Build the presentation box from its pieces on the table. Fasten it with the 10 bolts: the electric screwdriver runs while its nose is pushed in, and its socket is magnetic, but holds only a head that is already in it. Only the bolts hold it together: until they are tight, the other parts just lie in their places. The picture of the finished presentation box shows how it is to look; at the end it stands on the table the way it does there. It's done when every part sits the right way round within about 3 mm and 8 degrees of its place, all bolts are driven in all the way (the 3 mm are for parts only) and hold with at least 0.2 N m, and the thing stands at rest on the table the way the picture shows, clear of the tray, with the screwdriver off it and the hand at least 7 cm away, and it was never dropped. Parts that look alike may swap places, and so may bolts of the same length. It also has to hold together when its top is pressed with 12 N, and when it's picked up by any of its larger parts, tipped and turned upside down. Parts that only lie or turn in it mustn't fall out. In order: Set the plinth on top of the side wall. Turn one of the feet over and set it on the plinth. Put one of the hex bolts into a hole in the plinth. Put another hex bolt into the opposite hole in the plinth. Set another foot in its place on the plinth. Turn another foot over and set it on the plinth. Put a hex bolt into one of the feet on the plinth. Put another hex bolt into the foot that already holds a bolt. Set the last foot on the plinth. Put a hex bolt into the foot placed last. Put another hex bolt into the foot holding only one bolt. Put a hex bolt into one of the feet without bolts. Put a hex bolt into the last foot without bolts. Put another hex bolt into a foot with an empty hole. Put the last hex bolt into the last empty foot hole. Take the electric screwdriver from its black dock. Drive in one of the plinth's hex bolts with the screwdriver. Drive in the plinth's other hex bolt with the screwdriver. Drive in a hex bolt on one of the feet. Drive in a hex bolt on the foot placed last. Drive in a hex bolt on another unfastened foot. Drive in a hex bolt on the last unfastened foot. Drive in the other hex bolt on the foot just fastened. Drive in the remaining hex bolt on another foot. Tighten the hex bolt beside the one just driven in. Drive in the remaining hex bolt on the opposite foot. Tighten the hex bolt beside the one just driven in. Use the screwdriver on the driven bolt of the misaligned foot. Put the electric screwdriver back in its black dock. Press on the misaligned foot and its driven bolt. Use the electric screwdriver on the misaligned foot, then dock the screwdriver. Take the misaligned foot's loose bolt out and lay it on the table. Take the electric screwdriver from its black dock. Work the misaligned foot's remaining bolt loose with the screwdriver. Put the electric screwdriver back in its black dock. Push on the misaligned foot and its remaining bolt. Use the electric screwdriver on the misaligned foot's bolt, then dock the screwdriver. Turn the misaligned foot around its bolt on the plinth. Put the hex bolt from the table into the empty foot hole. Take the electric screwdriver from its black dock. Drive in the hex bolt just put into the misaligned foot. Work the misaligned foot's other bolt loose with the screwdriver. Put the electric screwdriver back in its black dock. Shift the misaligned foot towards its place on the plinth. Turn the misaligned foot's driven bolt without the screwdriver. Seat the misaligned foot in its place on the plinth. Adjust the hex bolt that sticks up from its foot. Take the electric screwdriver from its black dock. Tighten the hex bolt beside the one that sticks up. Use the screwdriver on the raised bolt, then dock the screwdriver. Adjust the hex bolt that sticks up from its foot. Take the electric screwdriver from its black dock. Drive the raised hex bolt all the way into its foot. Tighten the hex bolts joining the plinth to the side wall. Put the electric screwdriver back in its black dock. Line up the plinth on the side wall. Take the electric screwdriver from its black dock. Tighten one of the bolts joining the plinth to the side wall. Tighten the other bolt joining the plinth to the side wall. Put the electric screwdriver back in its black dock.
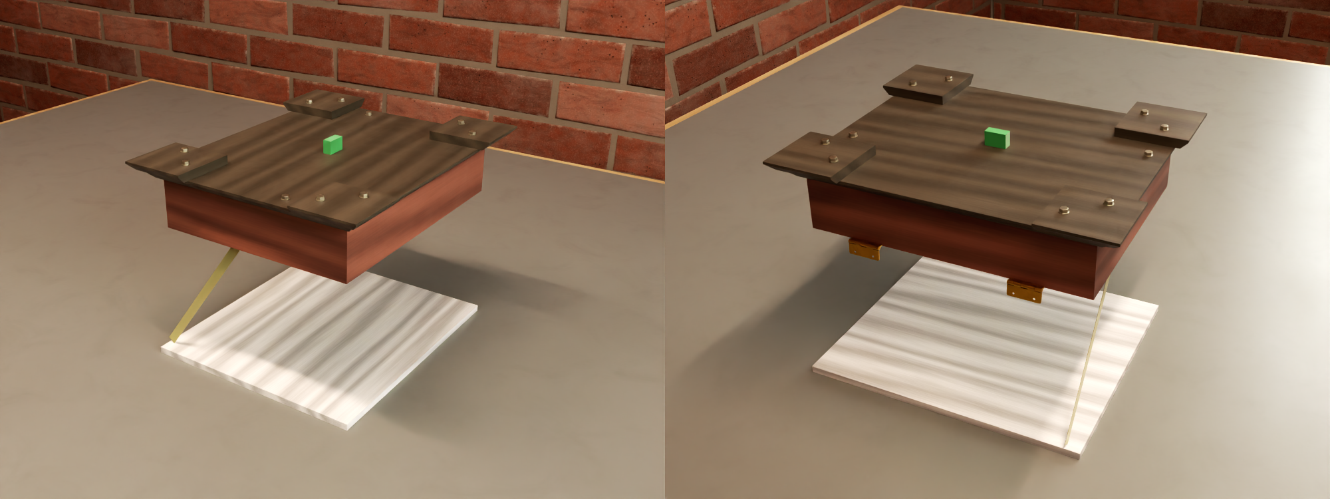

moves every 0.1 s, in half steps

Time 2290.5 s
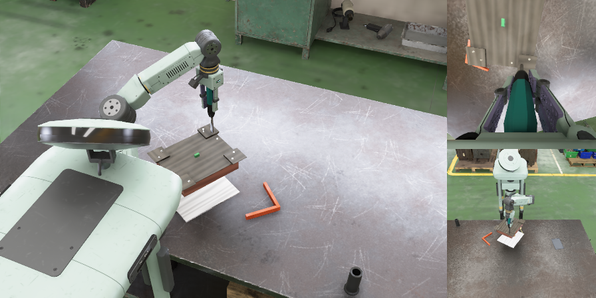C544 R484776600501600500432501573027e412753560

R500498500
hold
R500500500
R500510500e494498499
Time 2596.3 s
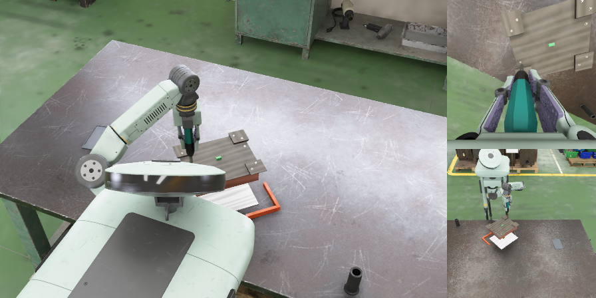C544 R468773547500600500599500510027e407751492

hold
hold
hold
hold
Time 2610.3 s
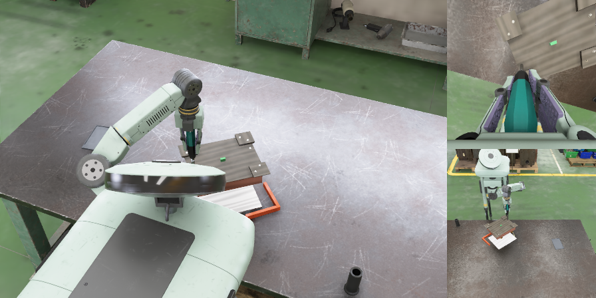C544 R469778549500600500600500492027e407752493

hold
hold
hold
hold
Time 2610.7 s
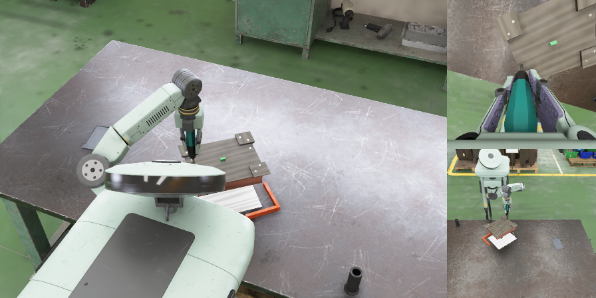C544 R469778549500600500600500492027e407752493

hold
R500502500
hold
R500502500500494500500
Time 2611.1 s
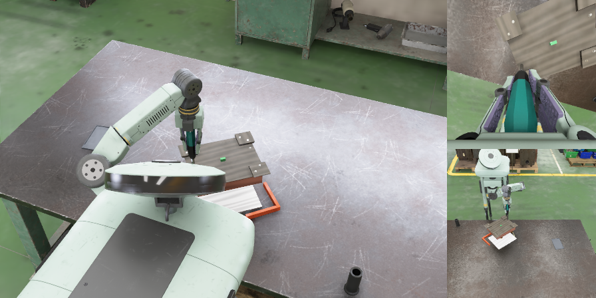C544 R469778549500600500600500492027e407752493

R500502500500466500500
R500502500498434500500e499492496
R500502500498416500500e500498500
R500502500498410500500e500500500
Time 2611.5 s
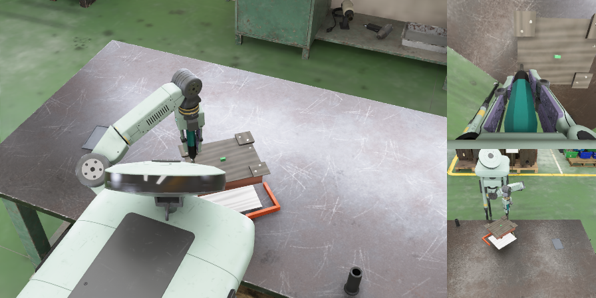C544 R469778549500600500593500537027e407750492

R500502498500410500500e500502500
R500502498498416500500e500496498
R500502500498446500500
R500502500498478500500
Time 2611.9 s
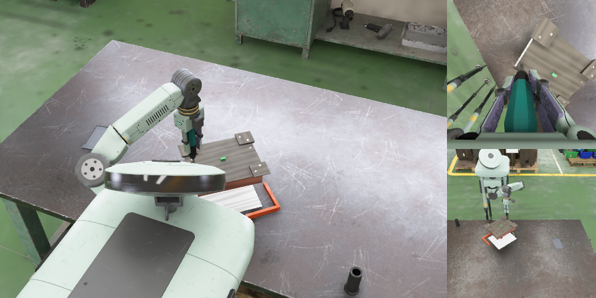C544 R469778549500600500565500576027e407749491

hold
hold
hold
hold
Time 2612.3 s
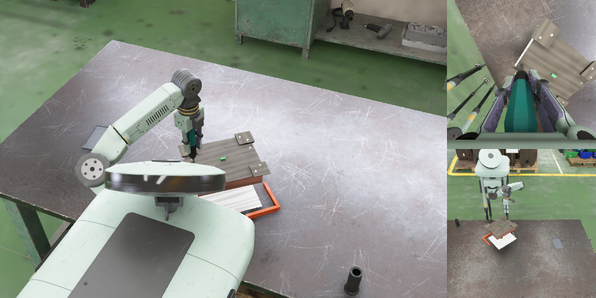C544 R469778549501600500564500577027e407749491

hold
hold
hold
hold
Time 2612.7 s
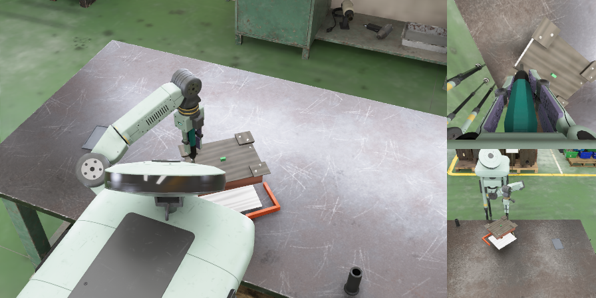C544 R469778549501600500564500577027e407749491

hold
hold
hold
hold
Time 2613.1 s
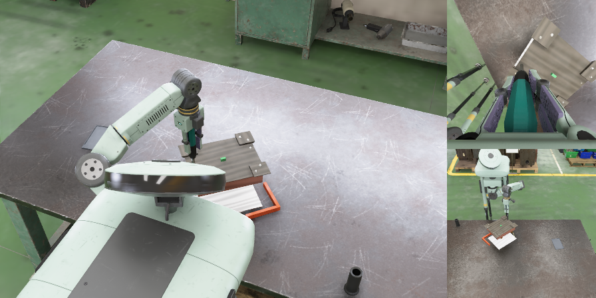C544 R469778549501600500564500577027e407749491

hold
hold
hold
hold
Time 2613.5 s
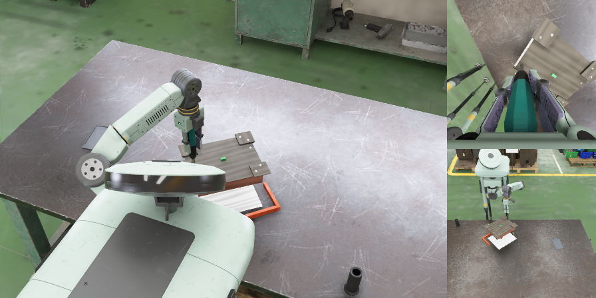C544 R469778549501600500564500577027e407749491

hold
hold
hold
hold
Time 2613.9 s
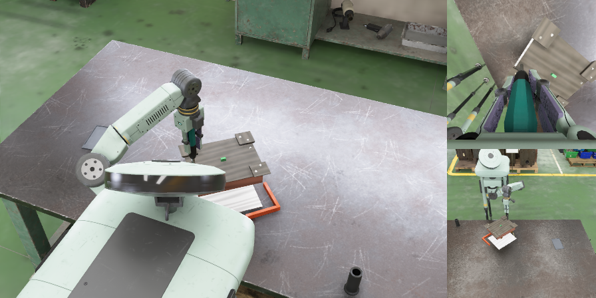C544 R469778549501600500564500577027e407749491

hold
hold
hold
hold
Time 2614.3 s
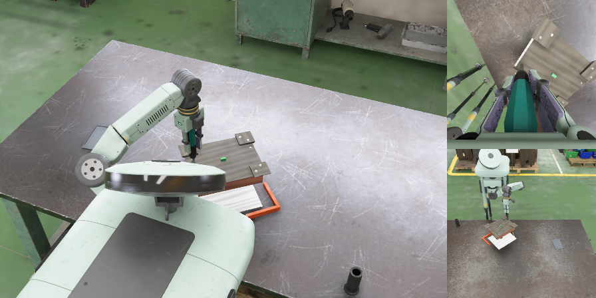C544 R469778549501600500564500576027e407749491

hold
hold
hold
hold
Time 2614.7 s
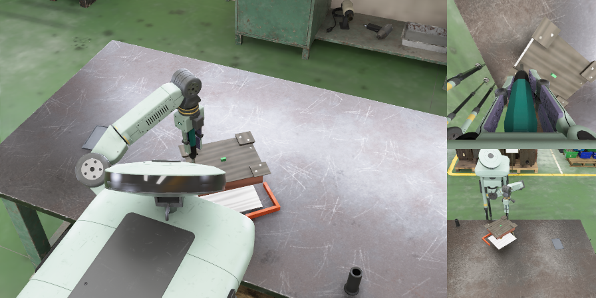C544 R469778549501600500564500576027e407749491

hold
hold
hold
hold
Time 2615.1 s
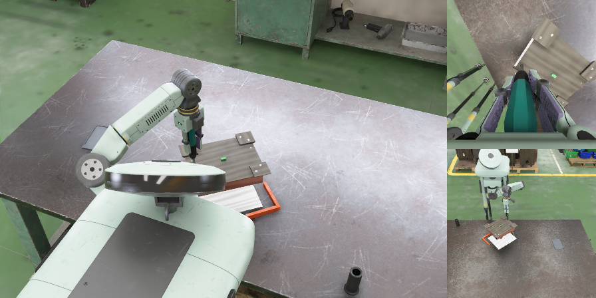C544 R470778549501600500564499576027e407749491

hold
hold
hold
hold
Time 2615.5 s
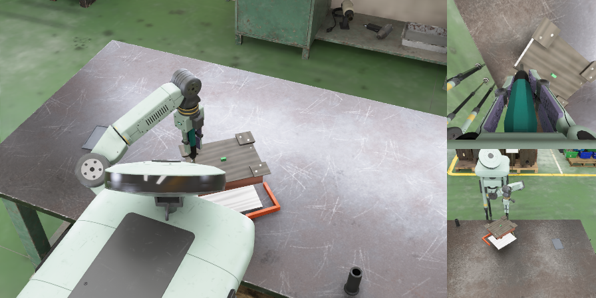C544 R469778549501600500564499576027e407749491

hold
hold
hold
hold
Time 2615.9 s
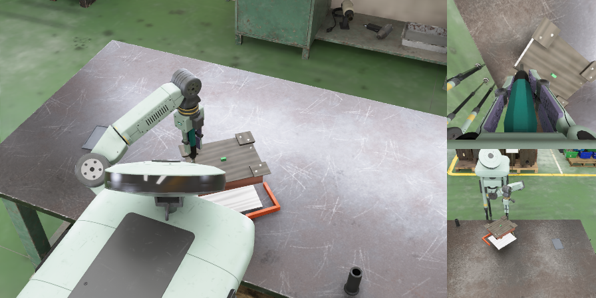C544 R469778549501600500564499576027e407749491

hold
hold
hold
hold
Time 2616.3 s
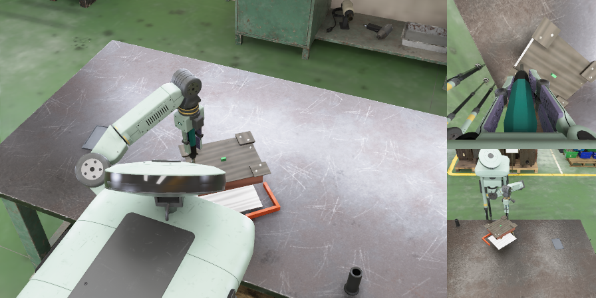C544 R469778549501600500564499576027e407749491

hold
hold
hold
hold
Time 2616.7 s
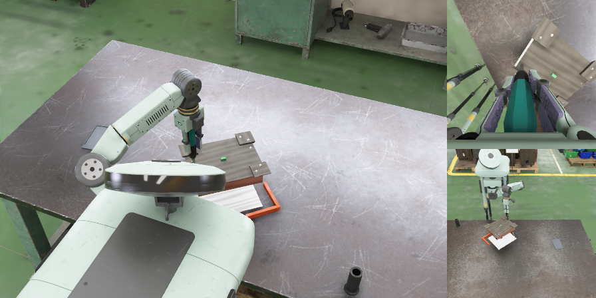C544 R469778549501600500564499576027e407749491

hold
hold
hold
hold
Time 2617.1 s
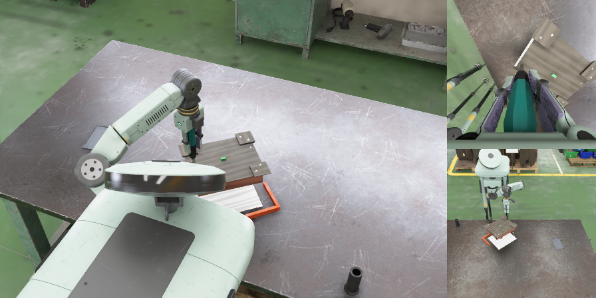C544 R469778549501600500564499576027e407749491

hold
hold
hold
hold
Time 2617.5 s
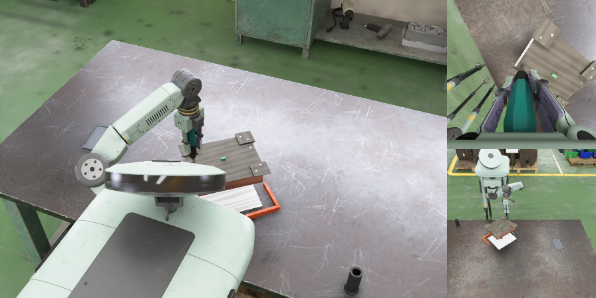C544 R469778549501600500564500576027e407749491

hold
hold
hold
hold
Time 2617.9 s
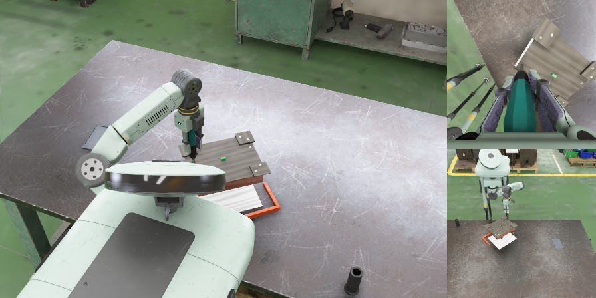C544 R469778549501600500564500576027e407749491

hold
hold
hold
hold
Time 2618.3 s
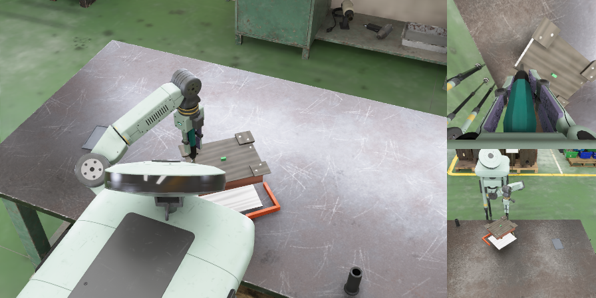C544 R469778549501600500564500576027e407749491

hold
hold
hold
hold
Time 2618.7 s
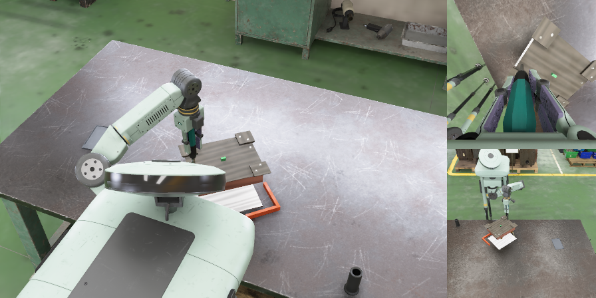C544 R469778549501600500564500576027e407749491

hold
hold
hold
hold
